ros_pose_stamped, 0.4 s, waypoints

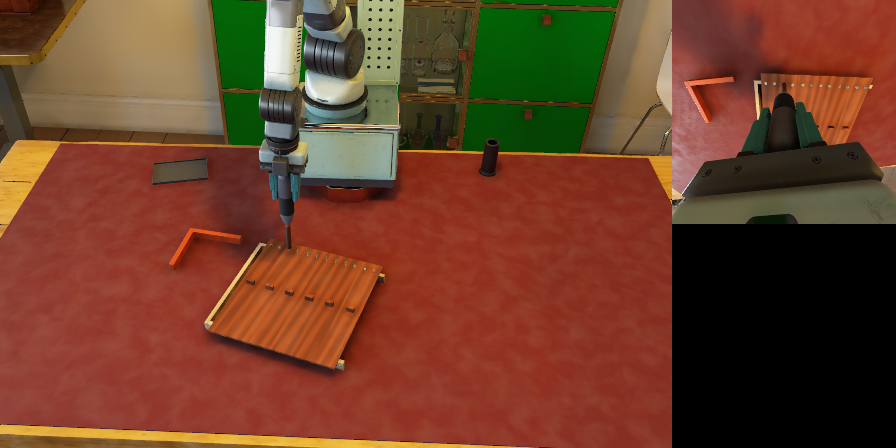R 306 -122 191, 1 0 -100, 8 100 0, 34. Camera 1525 58 1129, -77 -4 -64, -5 100 -1
pose: {position: {x: 0.3061, y: -0.1218, z: 0.1906}, orientation: {x: 0.042, y: 0.999, z: -0.002, w: 0.003}}
gripper: {position: 0.0336}

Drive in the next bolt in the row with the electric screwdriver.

pose: {position: {x: 0.3062, y: -0.1238, z: 0.1826}, orientation: {x: 0.042, y: 0.999, z: 0.000, w: 0.004}}
gripper: {position: 0.0008}
